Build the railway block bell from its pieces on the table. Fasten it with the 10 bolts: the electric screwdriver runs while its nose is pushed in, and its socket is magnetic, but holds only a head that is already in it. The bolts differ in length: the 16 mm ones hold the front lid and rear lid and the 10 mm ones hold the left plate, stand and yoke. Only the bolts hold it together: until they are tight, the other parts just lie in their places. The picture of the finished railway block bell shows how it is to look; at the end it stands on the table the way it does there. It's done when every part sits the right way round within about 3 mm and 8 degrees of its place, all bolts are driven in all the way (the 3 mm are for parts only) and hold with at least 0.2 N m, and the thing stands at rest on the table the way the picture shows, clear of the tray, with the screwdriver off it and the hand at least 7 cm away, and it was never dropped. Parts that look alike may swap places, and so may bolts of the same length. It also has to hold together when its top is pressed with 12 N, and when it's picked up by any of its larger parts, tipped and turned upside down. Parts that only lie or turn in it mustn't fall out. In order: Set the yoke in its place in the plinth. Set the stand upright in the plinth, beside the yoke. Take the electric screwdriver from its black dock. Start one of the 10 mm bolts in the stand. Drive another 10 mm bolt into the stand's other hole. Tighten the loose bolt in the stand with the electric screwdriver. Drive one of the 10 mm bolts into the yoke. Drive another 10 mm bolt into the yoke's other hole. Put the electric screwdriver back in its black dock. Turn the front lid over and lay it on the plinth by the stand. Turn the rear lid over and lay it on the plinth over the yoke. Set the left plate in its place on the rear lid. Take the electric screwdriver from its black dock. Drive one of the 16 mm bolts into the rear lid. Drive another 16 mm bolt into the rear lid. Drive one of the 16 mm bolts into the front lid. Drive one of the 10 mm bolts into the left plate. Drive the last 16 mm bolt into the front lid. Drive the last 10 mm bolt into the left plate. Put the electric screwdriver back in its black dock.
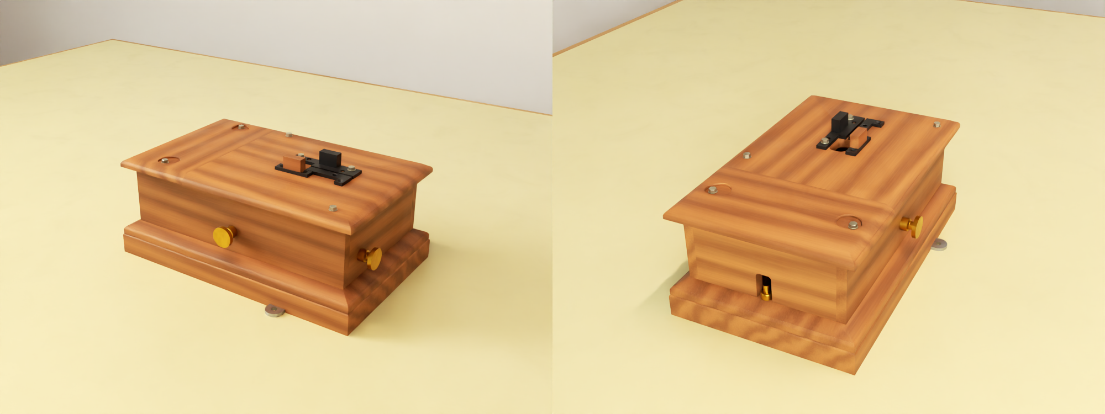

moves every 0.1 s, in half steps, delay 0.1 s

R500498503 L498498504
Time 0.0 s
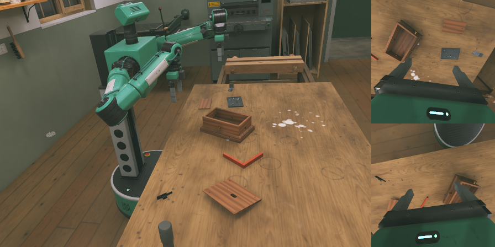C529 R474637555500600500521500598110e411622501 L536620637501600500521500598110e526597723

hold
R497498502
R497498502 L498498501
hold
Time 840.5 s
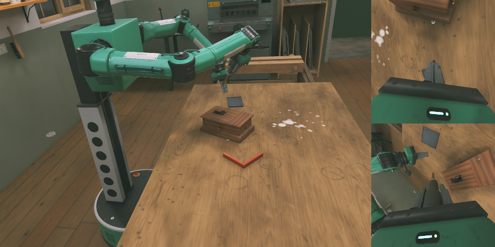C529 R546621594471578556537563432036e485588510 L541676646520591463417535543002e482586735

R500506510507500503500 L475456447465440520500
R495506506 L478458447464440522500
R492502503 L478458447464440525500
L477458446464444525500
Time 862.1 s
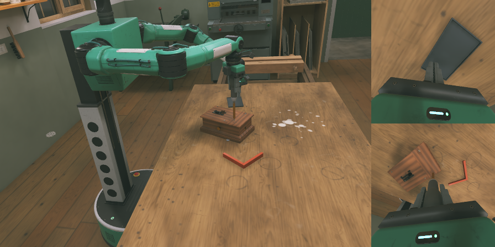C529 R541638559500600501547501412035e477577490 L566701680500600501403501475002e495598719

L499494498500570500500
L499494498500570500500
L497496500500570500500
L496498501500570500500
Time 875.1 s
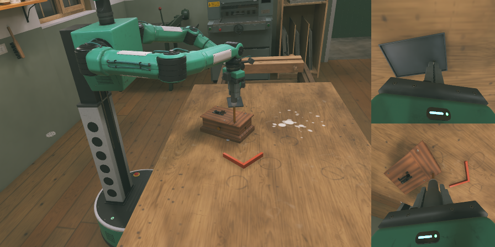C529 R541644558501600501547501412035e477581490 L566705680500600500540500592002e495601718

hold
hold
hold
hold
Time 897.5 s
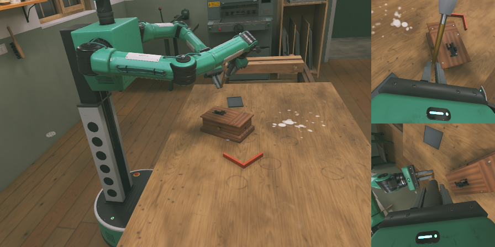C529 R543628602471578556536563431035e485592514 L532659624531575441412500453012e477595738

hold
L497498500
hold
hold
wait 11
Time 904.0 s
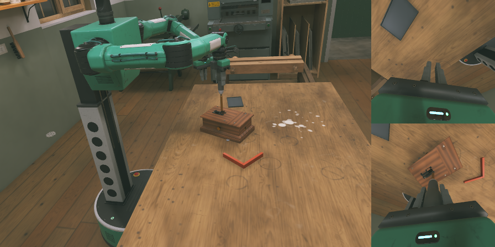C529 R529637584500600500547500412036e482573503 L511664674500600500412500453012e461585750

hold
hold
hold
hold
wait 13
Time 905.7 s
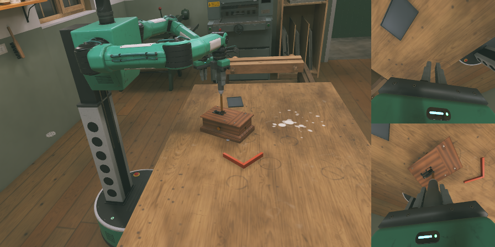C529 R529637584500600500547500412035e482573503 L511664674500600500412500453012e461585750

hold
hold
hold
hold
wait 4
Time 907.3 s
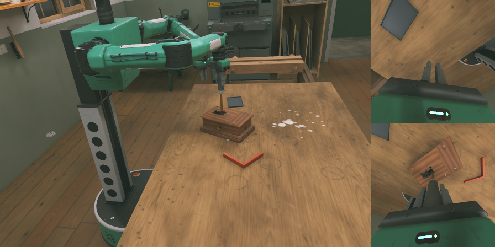C529 R529638584500600500547500412035e482574503 L511664674500600500412500453012e461585750

R497504500
R499504498
R499504498
R496504498
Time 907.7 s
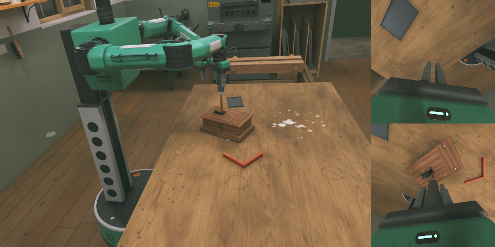C529 R529640584500600500547500412035e483575503 L511664674500600500412500453012e461585750

R496502498
R498502497
hold
R497500500
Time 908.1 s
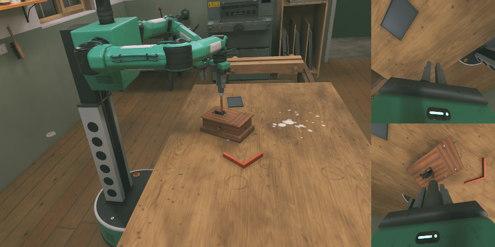C529 R529641584500600500547500412035e483575503 L511664674500600500412500453012e461585750

R497496500
hold
hold
hold
hold
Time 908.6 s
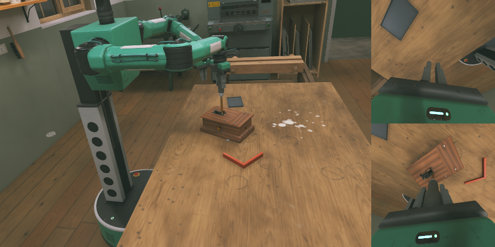C529 R529641584500600500547500412035e483575503 L511664674500600500412500453012e461585750

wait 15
R496498498
hold
R496500498
R496498501
R496498501
hold
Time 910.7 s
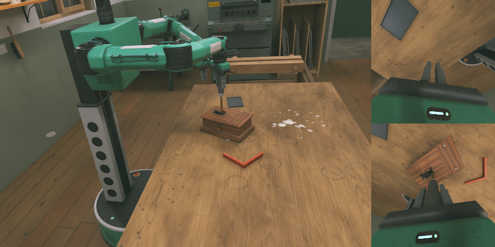C529 R529642584500600500547500412035e483576503 L511664674500600500412500453012e461585750

R494498499
R494500499
R498500497
hold
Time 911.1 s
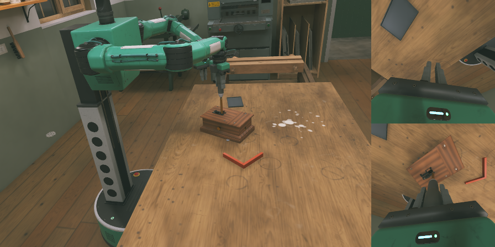C529 R528642584501600500547499412035e483576503 L511664674500600500412500453012e461585750

R500498497
hold
hold
R496496498
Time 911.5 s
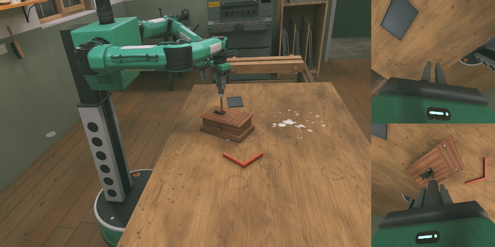C529 R529642584500600500547500412035e483576503 L511664674500600500412500453012e461585750

Re500518500
Le503502498
hold
hold
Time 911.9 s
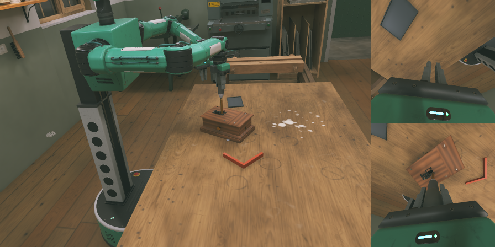C529 R529642584501600500547500412035e482578502 L511663674500600500412500453012e461586750

hold
hold
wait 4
R499498498
R499502498
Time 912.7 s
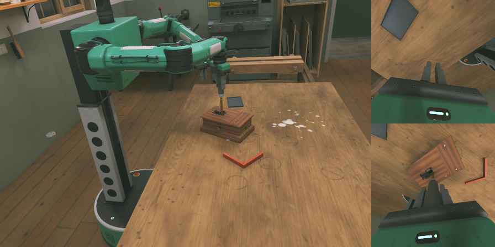C529 R529642584500600500547500412035e483577503 L511664674500600500412500453012e461585750

R499504498
R498508497
R498510497
R498510497
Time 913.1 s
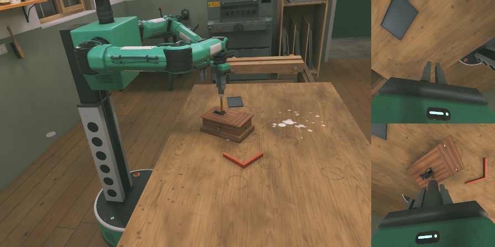C529 R529643584500600500547500412035e483578503 L511664674500600500412500453012e461585750

hold
hold
hold
hold
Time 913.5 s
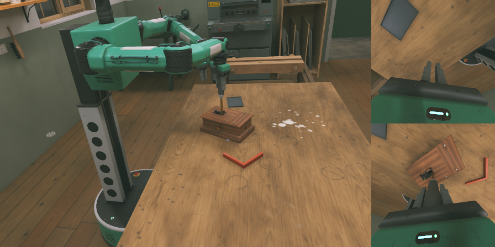C529 R529643584500600500547500412035e483578503 L511664674500600500412500453012e461585750

hold
hold
hold
R498508497
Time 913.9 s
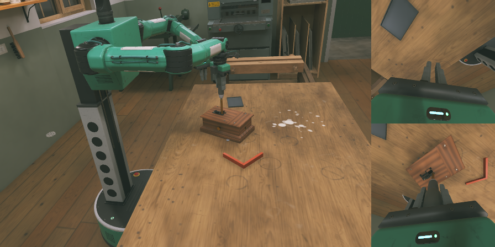C529 R529643584500600500547500412035e483578503 L511664674500600500412500453012e461585750

hold
hold
hold
hold
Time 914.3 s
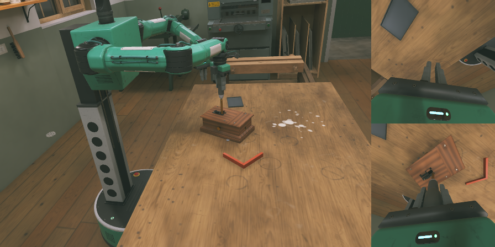C529 R529644584500600501547500412035e483578503 L511664674500600500412500453012e461585750

R498508497
R499508498
hold
hold
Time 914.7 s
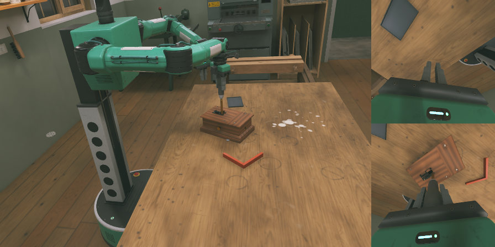C529 R529644584500600501547500412035e483578503 L511664674500600500412500453012e461585750

hold
hold
R499508498
hold
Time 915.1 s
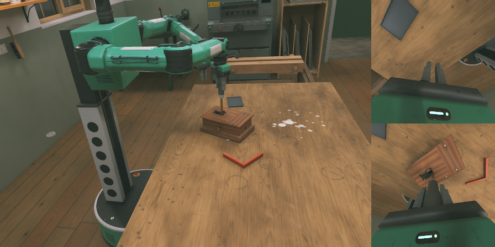C529 R529644584500600500547500412035e483578503 L511664674500600500412500453012e461585750

hold
R496508498
hold
hold
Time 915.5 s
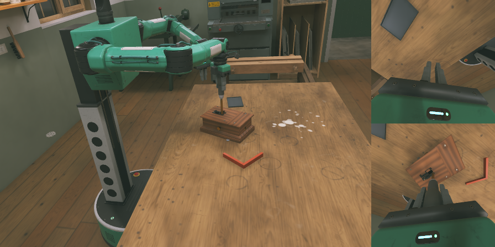C529 R529644584500600500547500412035e483578503 L511664674500600500412500453012e461585750

hold
hold
hold
hold
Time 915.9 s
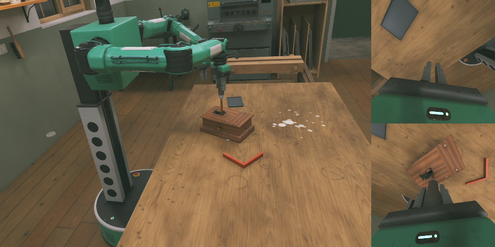C529 R529644584500600500547500412035e483578503 L511664674500600500412500453012e461585750

hold
R497506500
hold
R497508500
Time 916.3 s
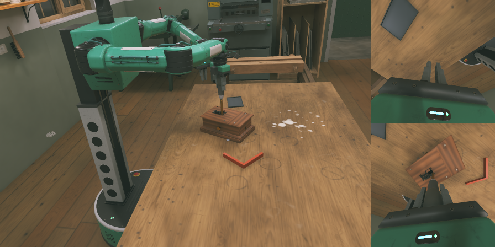C529 R529644584500600500547500412035e483578503 L511664674500600500412500453012e461585750

hold
hold
hold
hold
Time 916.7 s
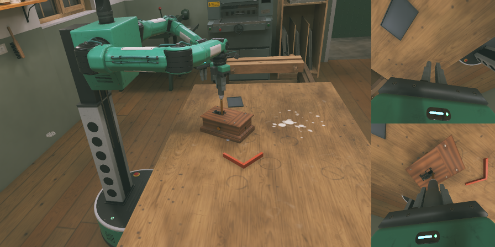C529 R529645584500600500548500412035e483578503 L511664674500600500412500453012e461585750

hold
hold
hold
hold
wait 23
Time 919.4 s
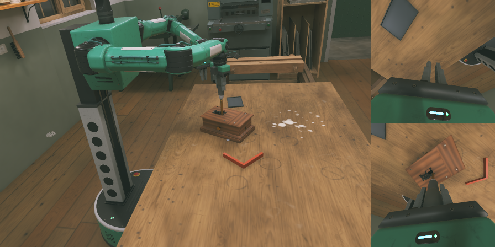C529 R529644584500600500547500412035e483578503 L511664674500600500412500453012e461585750

hold
hold
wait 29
R496504498
R496502498
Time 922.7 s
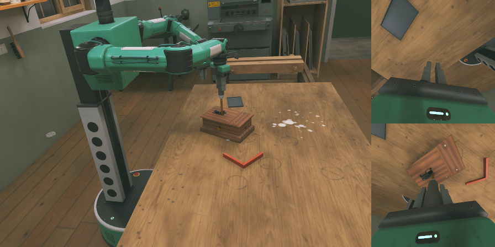C529 R529644584500600500547500412035e483578503 L511664674500600500412500453012e461585750

R496498498
R496494498
R496488498
R495482496
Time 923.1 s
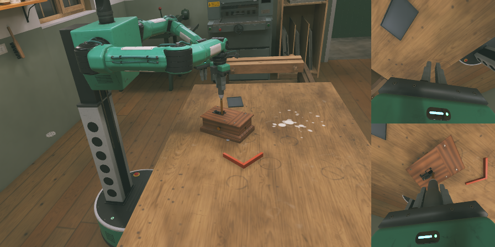C529 R529644584501600500547500412035e483578503 L511664674500600500412500453012e461585750

R490472485
R485468469
R484472445
R481478423
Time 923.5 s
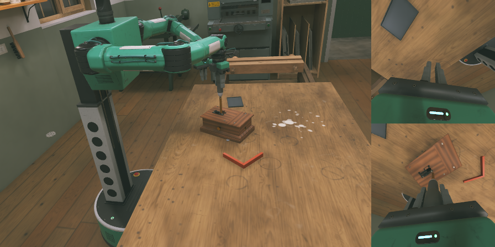C529 R527639580501600500547500412035e481576500 L511664674500600500412500453012e461585750

R478484406500498500500
R476488395
R471490389
R470492387
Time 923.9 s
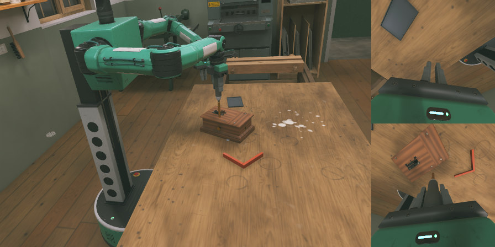C529 R523636560501600500548500412035e473574484 L511664674500600500412500453012e461585750

R469494390
R469496392500498500500
R465492390
R464488386
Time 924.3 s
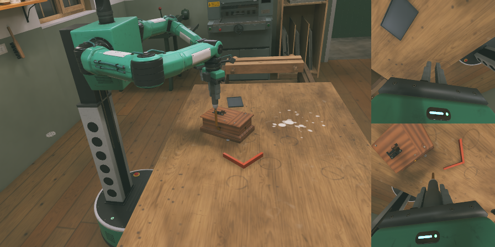C529 R517636537501600501549500413035e459574467 L511664674500600500412500453012e461585750

R464486386498498501500
R467490389
R469492392
R469494392500500500500e421498457
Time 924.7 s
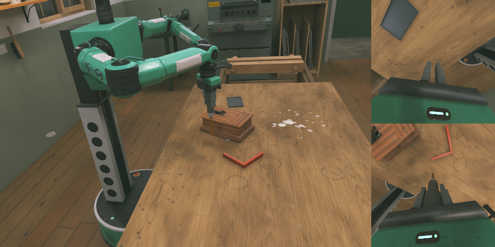C529 R510634514501600500550500413035e442575453 L511664674500600500412500453012e461585750

R468492391
R466490392500498500500
R463488391
R463490391
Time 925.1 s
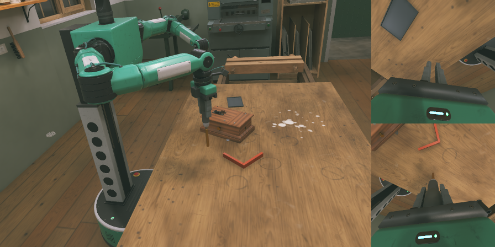C529 R503633491501600501550500414035e424575445 L511663674500600500412500453012e461586750

R468490391
R474490393e442496487
R473490395500498500500 Le505498497
R468488395e447500491
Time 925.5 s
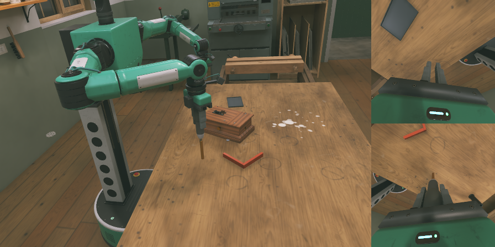C529 R497632468501600501551500414035e409575440 L511664674500600500412500453012e461586750

R466492392
R463498391497498500500
R469494392
R468494391
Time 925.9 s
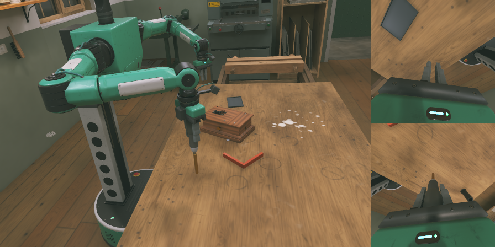C529 R490631446501600500552500415035e398576439 L511663674500600500412500453012e461586750

R469496390500500500500
R467498389500498500500
R465496390
R464492393
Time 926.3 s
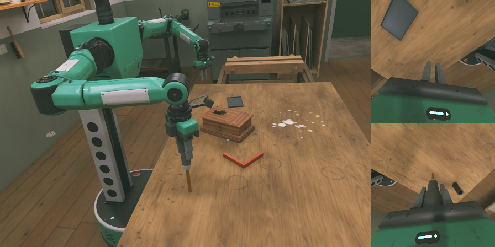C529 R484631422501600501553500415035e392577438 L511663674500600500412500453012e461586750

R466490392
R467492389e513492501
R466492392497498500500
R467490396
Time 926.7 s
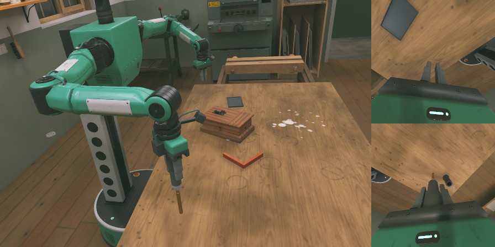C529 R477630399501600501553500415035e391577438 L511663674500600500412500453012e461586750

R469492402
R473494412500498500500
R480502429
R488508452
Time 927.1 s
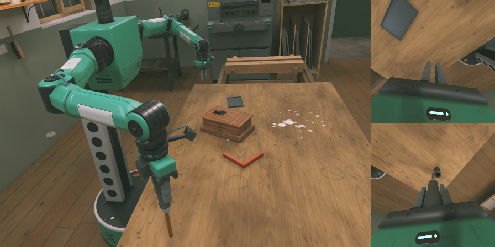C529 R470630378501600501554500416035e397576439 L511663674500600500412500453012e461585749

R494512475
R499510491
R500504500
hold
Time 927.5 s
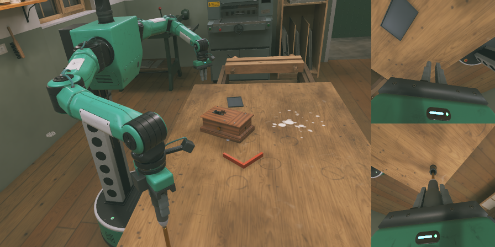C529 R469633373501600501554500416035e403577439 L511663674500600500412500453012e461585750

R498496504
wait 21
R500498503
R500502503
R502510503498500501500
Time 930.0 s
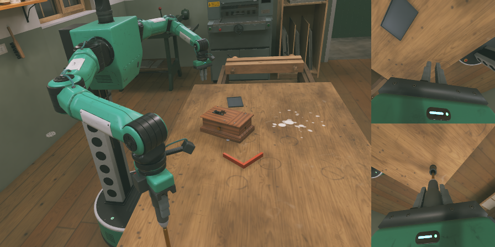C529 R470634373501600501554500416035e403578439 L511663674500600500412500453012e461585750

R503520505
R503536505498500501500
R502550503
R501562502498500501500
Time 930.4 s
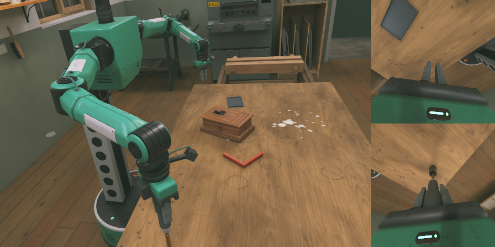C529 R470639373500600500554500416035e404579440 L511663674500600500412500453012e461585750

R498570501
R494568502
R495562503
R497550502
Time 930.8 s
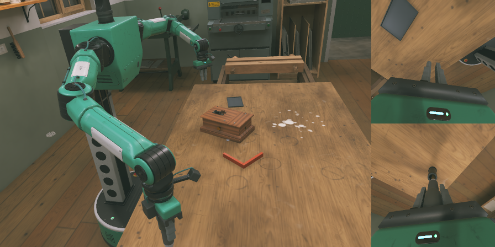C529 R470656373499600499554500416035e407584440 L511663674500600500412500453012e461585750

R498536501
R498518501
R498508504
R499500506
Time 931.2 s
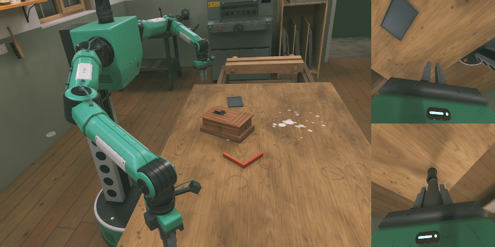C529 R470664373500600499554500416035e409588441 L511663674500600500412500453012e461585750

hold
R498494504
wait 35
R498494504
R499494506
R497496507
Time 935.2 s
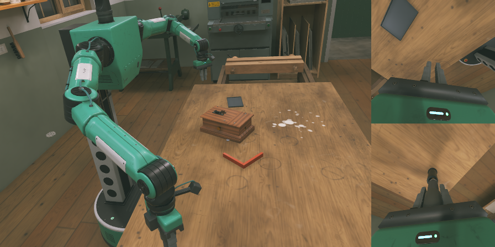C529 R470664373500600499554500416035e409588441 L511663674500600500412500453012e461585750

R497498507
R498500504
R498502504
R498504504
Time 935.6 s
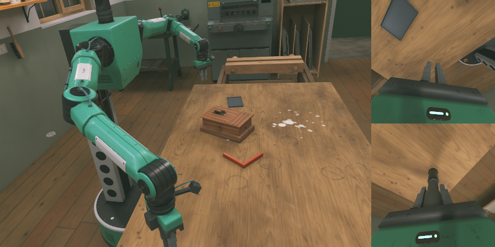C529 R470665374500600499554500416035e409588441 L511663674500600500412500453012e461585750

R498502504
R498502504
R498502504
R498504504
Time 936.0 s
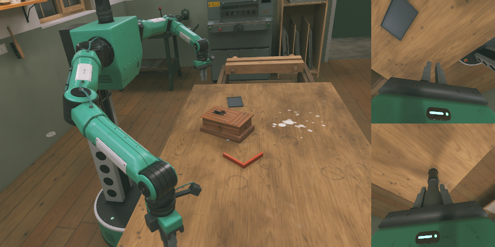C529 R470666374500600499554500416035e409589441 L511663674500600500412500453012e461585750

R498502504
R501500504
R501500504
R500494503500500500500
